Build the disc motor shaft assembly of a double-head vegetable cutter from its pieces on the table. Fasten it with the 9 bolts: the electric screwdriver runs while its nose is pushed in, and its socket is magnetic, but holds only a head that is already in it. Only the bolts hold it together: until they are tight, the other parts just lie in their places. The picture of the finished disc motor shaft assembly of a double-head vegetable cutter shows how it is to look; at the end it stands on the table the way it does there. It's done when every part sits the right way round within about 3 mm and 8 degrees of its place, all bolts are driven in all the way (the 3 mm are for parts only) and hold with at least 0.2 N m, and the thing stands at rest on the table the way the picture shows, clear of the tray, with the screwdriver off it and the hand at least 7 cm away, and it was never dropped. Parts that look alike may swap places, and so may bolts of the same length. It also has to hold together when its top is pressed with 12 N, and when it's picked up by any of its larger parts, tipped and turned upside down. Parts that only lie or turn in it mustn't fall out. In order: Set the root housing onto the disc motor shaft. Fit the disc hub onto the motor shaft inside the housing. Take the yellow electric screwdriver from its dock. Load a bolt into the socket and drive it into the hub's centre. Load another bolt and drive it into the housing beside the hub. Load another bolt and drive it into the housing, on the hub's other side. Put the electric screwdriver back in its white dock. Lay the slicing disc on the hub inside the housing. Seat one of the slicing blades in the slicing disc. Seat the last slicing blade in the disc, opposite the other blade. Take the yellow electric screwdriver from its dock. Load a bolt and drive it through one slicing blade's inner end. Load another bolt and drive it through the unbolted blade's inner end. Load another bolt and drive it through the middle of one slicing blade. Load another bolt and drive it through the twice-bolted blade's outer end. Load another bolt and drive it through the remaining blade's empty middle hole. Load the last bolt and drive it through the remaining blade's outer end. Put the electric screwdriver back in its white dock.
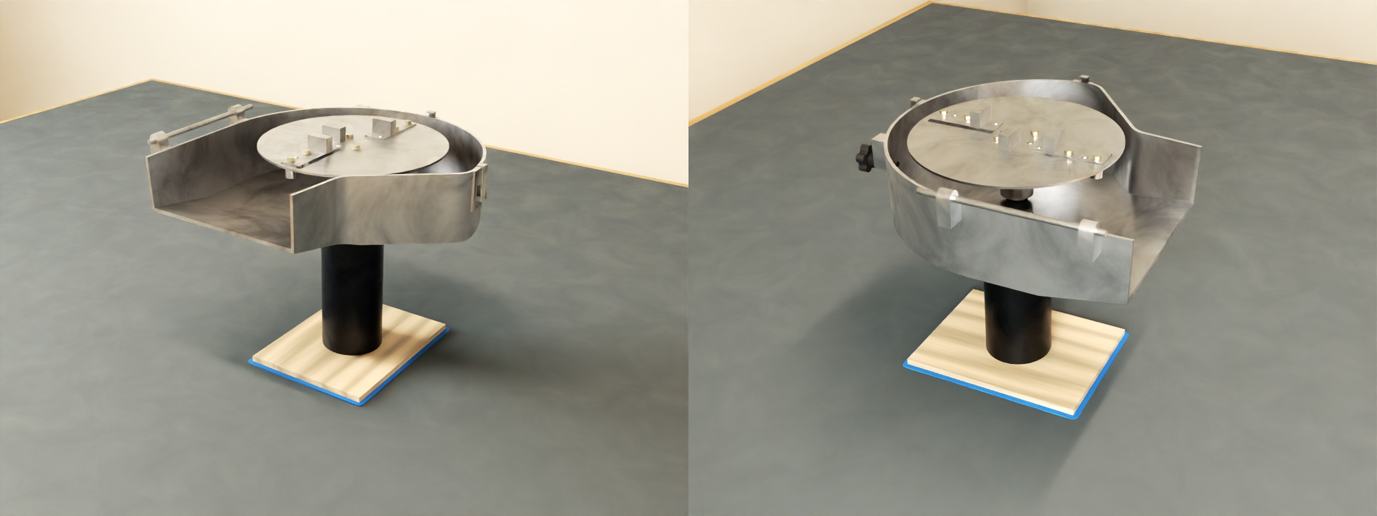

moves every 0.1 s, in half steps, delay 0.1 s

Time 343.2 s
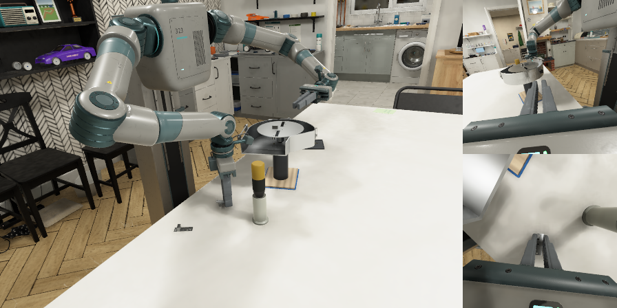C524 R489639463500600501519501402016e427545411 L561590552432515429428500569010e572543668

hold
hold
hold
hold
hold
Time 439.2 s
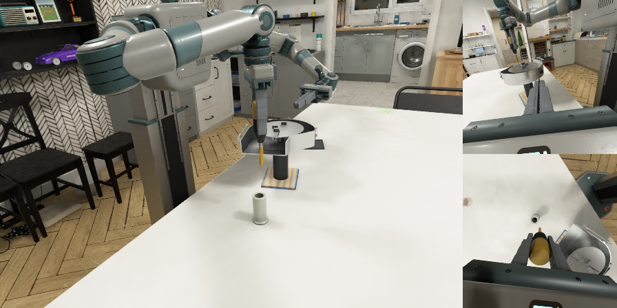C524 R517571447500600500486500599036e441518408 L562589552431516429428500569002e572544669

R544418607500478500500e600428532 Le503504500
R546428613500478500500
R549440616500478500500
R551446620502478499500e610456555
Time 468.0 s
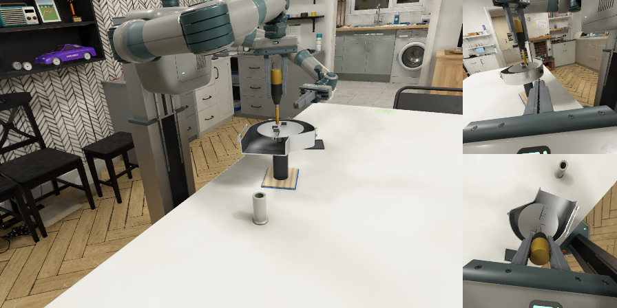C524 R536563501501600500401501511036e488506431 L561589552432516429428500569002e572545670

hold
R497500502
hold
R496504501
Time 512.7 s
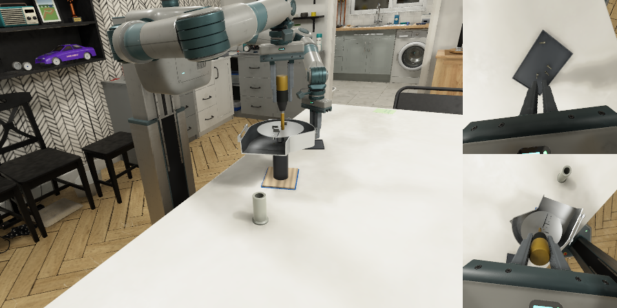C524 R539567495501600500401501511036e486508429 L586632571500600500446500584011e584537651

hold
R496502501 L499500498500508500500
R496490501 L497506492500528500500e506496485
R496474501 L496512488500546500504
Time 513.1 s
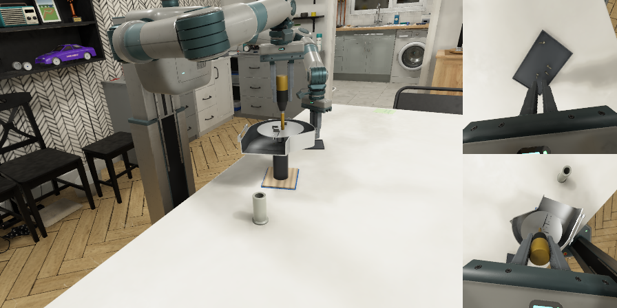C524 R539567495501600500401501511036e486508429 L587633571500600500447500585011e584537651

R496458501 L495516484500560497500
R497440510 L493518485500556497500
R502426529 L494516489499540498497
R508422560 L495516496500520500500
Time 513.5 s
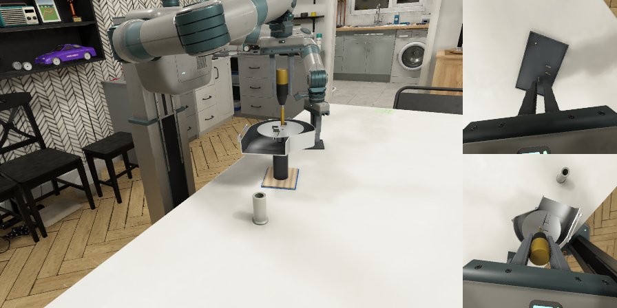C524 R539561496501600501401500511036e486505429 L586635568501600500475500597014e585537648

R515428589 L497514500
R522440611e571450579 L498510501
R525456625 L499506498
R527466631 L497504500
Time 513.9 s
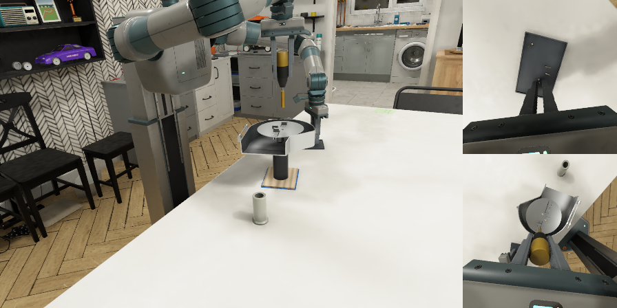C524 R542550510500600501401500511036e494497438 L586638568500600500480500598012e585538647

R526474633 L496502498
R525476625 L497502500
R520480605
R514484577
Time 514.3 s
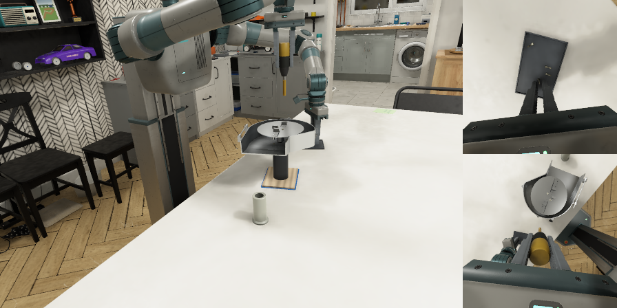C524 R547546531500600500401500511036e506492455 L586639568500600500480500598012e585538646

R507490545
hold
hold
hold
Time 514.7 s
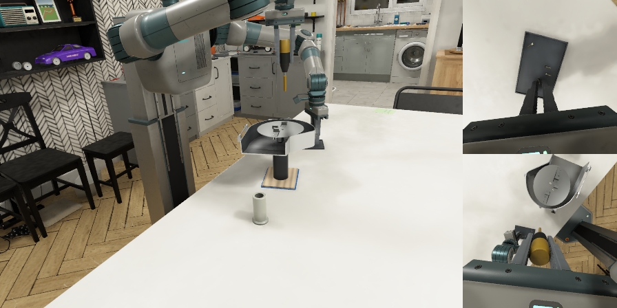C524 R548545539500600501401500511036e511490463 L586639568500600500480500598012e585538646

hold
hold
L497500500500500500488
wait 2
L497500500
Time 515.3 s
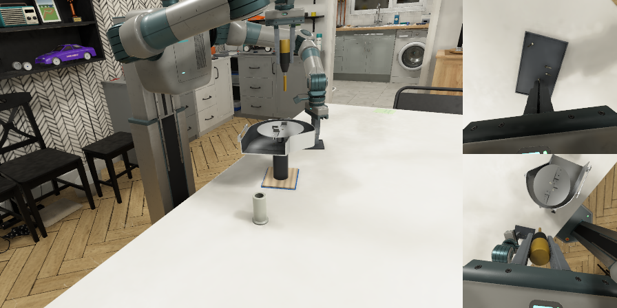C524 R548545539501600501401500511036e511490463 L586639568500600500480500598002e585538646

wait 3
L497492500
L497480500
L494462495494496505500
L488446491487492513500
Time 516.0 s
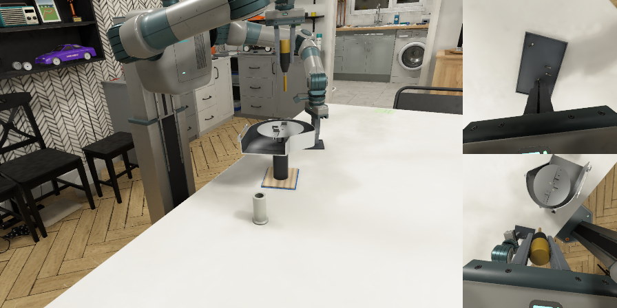C524 R549545539500600501401500511036e511490463 L586637568500600500480500598002e585538646

L480440487478486524500
L472436483468480534500
L466436478463476544500
L463434475461474548500
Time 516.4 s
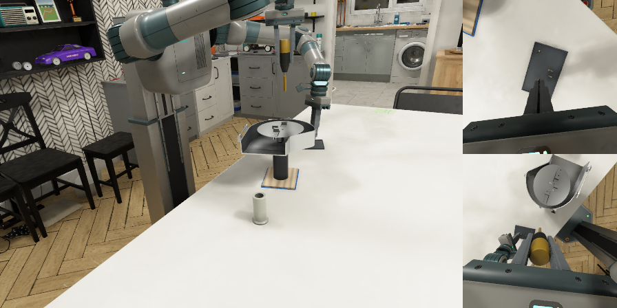C524 R548545539501600501401500511036e511490463 L583628566487598487472509596002e583535653

L462432474460476550500
L461430472462476552500
L458432472463478554500
L458432472466478554500e480508530
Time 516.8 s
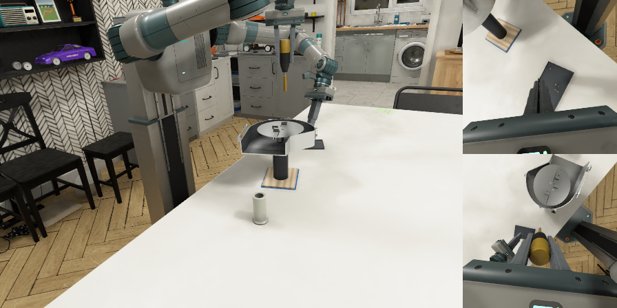C524 R549545539500600501401500511036e511490463 L578619562467588467457518589002e579534663

L458432472467480555500
L457430473468480557500
L458428474469482559500
L458428474469484559500
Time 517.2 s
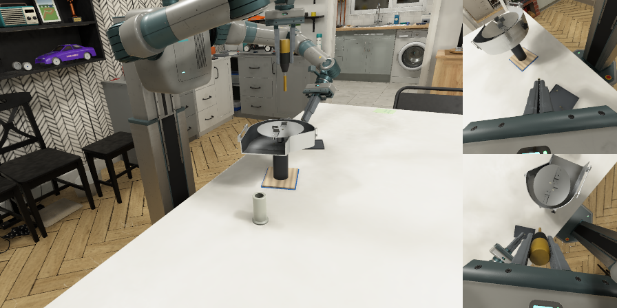C524 R549545539500600501401500511036e511490463 L570607557446564445440517578002e575535668

L458426474471486560500
L461428475471490560500
L465434477474492555500
L471444482477494545500
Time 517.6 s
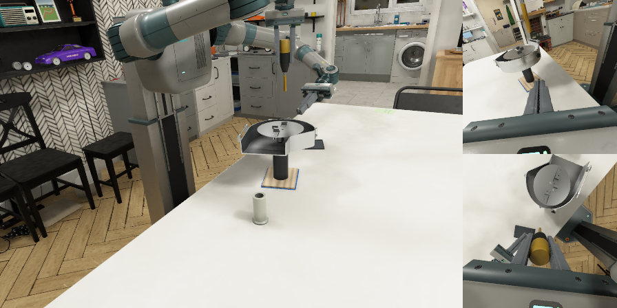C524 R548545539500600501401500511036e511490463 L565597554436538433431508572002e573540670

L479462489486496531500
hold
hold
hold
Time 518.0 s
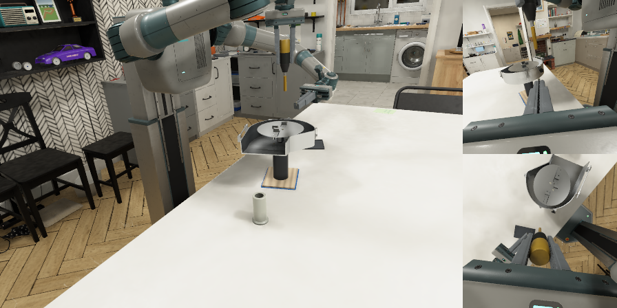C524 R549545539500600501401500511036e511490463 L562590552432517429428500569002e572544669

hold
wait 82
R502500503500508500500
R510502510500520500500
R523508517500534500500
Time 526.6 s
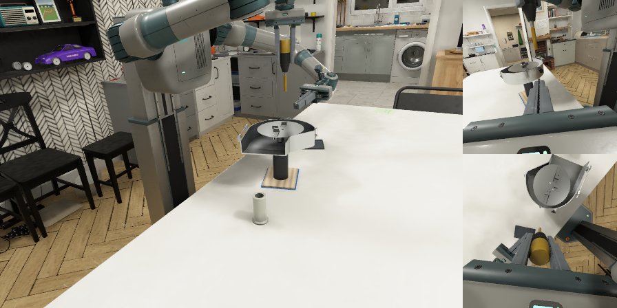C524 R549545539500600501401500513036e511490463 L562590551432516429428500569002e572545669

R532512526500546500500
R539518531499554498500
R539520531499558498500
R537524529499560498500
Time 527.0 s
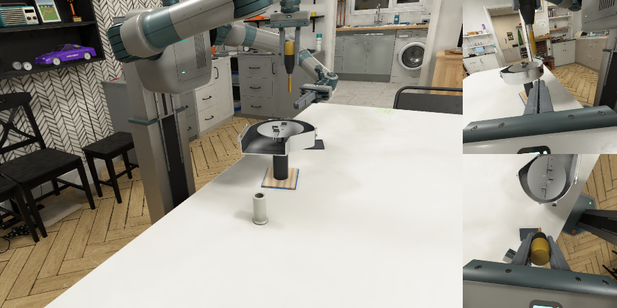C524 R555548543500600500407500538036e513490468 L562590551432516429428500569002e572545669

R536526528500560497500
R531528524502554499500
R525530519502544499500
R514526512500530500500
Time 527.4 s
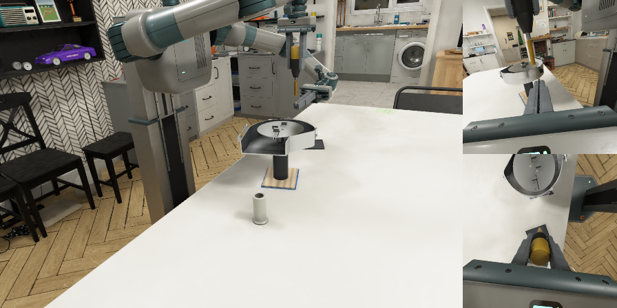C524 R561553547500600500424500565036e516491474 L562590551432516429428500569002e572545669

R508522507
R501512502
hold
hold
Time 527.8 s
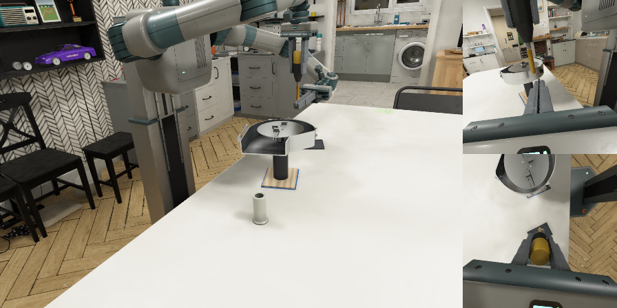C524 R563557549500600500431500572036e518493476 L562590551432516429428500569002e572545669

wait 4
R496496501
R495500506
R492506516
R492510519
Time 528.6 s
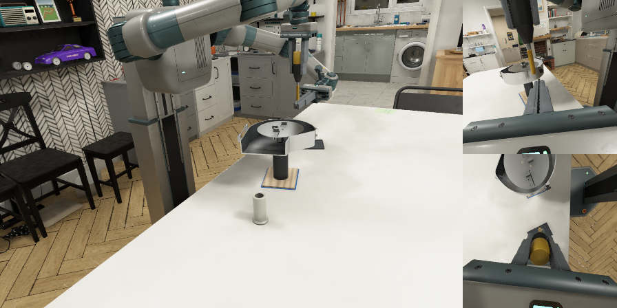C524 R563557549500600500431500572036e518493476 L562590551432516429428500569002e572545669

R492510516
R496508511502500499500
R498504504 L497496500
R497502502
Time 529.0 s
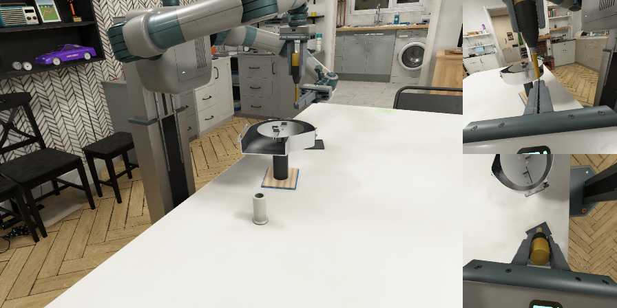C524 R562559552500600500431500572036e519494478 L562590552432516429428500569002e572545669

R494500502
R493498500
R492496499
R495496496
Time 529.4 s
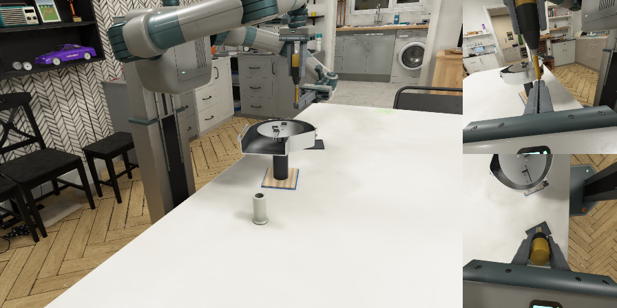C524 R562560552500600501431500572036e519494478 L562590552432517429428500569002e572544669

R498498494
R500498497
R500498500
R498498504
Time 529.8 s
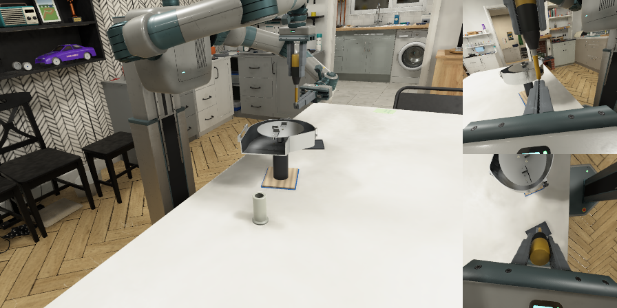C524 R562560551500600501431500572036e519495477 L562589552432516429428500569002e572544669

R495498504
hold
R494498499
hold
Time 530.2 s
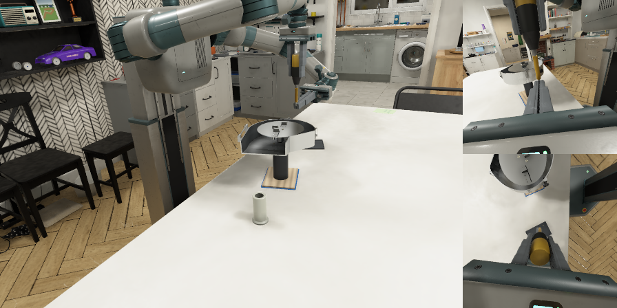C524 R562560552500600500431500572036e519494478 L562590552432517429428500569002e572544669

R496498498
R497498500500474500500
R497498500500440500500
R496498501500410500500 L497496500498500501500
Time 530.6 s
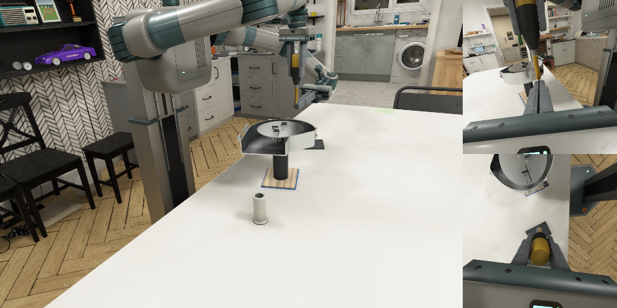C524 R562560552500600500430500571036e519495478 L562590552432517429428500569002e572544669

R496498501500396500500
R496498501500392500500
R496498501501390502500
R496498501501388502500
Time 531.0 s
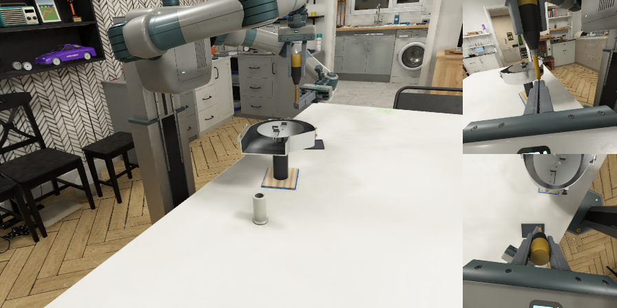C524 R562560552501600500403501525036e519497478 L562590552432516429428500569002e572545669

R496500501503388500500
R494500499503388500500
R494498499503390500500
R494496499501414502500
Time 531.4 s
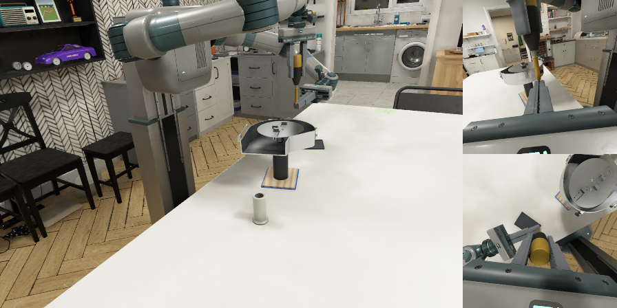C524 R562561552500600501407501463036e519499478 L562589552431516429428500569001e572545669

R496496501501448502500
hold
hold
hold
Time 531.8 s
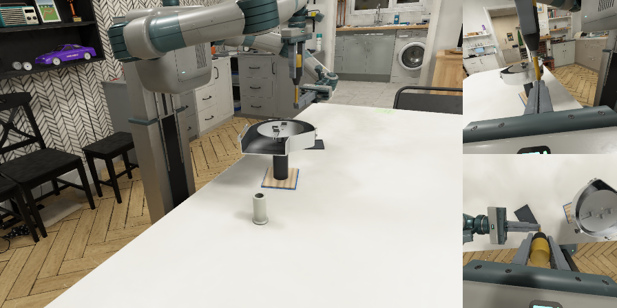C524 R562561552500600501427501432036e520501478 L561589552431516429428500569001e572545669

hold
hold
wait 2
L497500500500500500514
R496498501 L497500500500500500509
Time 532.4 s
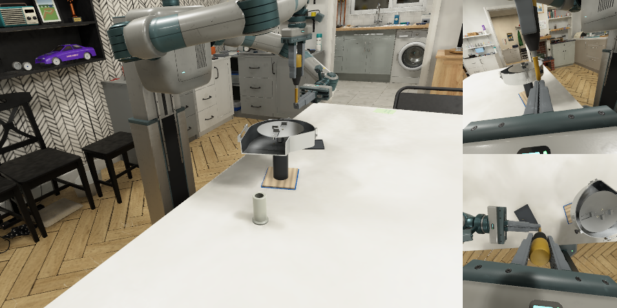C524 R562561552500600501428501431036e520501478 L562589552431516429428500569001e572545669

hold
hold
R496496498499500498500
hold
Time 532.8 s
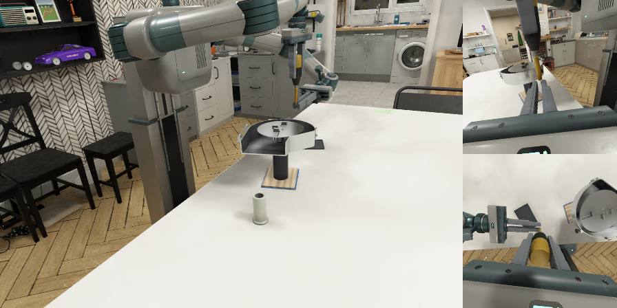C524 R561561552499600502428501431036e520501478 L562590552431516429428500570010e572545669

hold
R496494498
R497488500
R497482500
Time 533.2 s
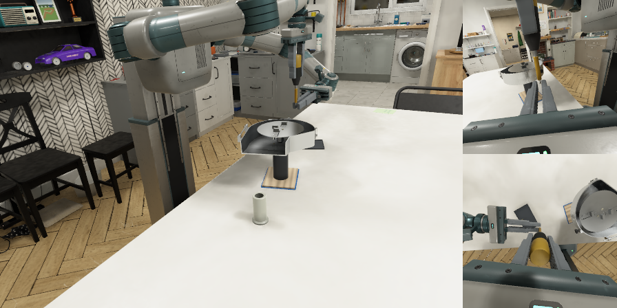C524 R561561552500600501428501431036e520501478 L562590552431516429428500569010e572545669

R497472500
R494466499
R494468499
hold
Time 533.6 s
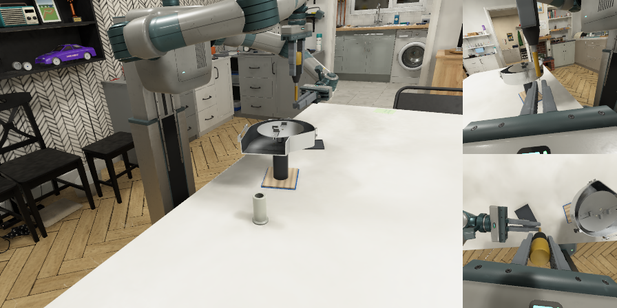C524 R561558552500600501428501431036e519499478 L562590552431516429428500569010e572545669

hold
R497494500
hold
hold
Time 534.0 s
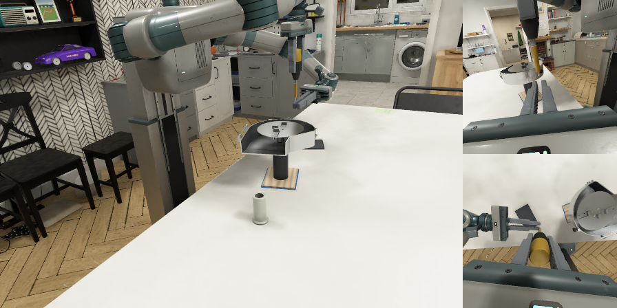C524 R561555552500600501428501431036e519498478 L562590552431516429428500569010e572545669

hold
hold
hold
hold
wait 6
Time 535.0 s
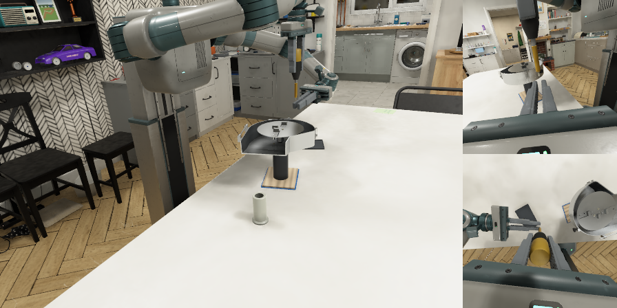C524 R561555552500600501428501431036e519498478 L562590552431516429428500569010e572545669

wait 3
R495494496
R489492479500512500500 L501498504
R479488453500526500500 L508502511500500497500e503492500
R466484423500542500500 L513510517499502486500
R456482400500554500500 L515522519497506470500
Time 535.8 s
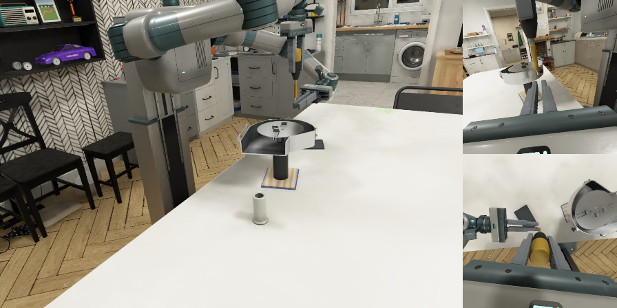C524 R560555549500600501424501435036e518497475 L562590552431516429428500570010e572545669

R450480385500562500500 L512532516496510452500
R446482380500566500500 L508540514495514441500
R447488377501568502500 L506542511496516435500
R445498378501568502500 L503544508496520432500
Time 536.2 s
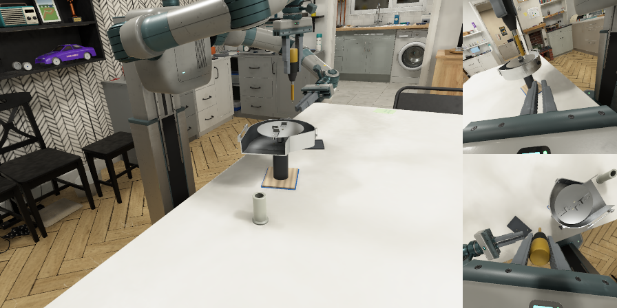C524 R554553532501600501407501463036e510496459 L565595555433529431433517572010e572542670

R447514382500568503500 L501544504496524432500
R452528391498564501500 L498544501497528434500
R465534421498546501500 L496542501499530436500
R479532456e472516466 L496542501500534437500e515486483
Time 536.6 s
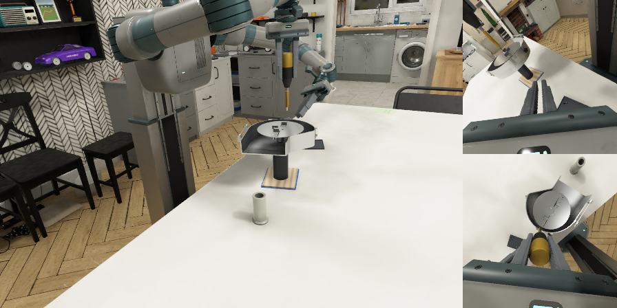C524 R546553515501600501400501495036e498496442 L565601556439548437450538578010e572539671

R491522484 L496542501500536437500
L496540501504538439500
R497500500 L496540498505540441500
L496538498508542444500
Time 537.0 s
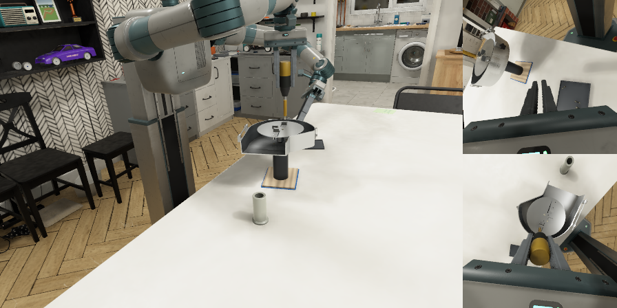C524 R543559507500600501401500511036e494499438 L565609556450570449486551585010e574537669

L496538498509546446500
L496538501510548447500
L496538501512550450500
L497536502514550452500e529504440
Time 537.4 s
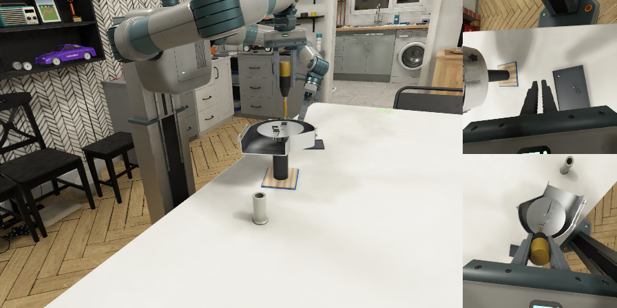C524 R543559507500600501401500511036e494499438 L564616556464586463523546585010e578537663

L498536501518552454500
L500536503519552455500
L500536503521554459500
L501536504524554462500
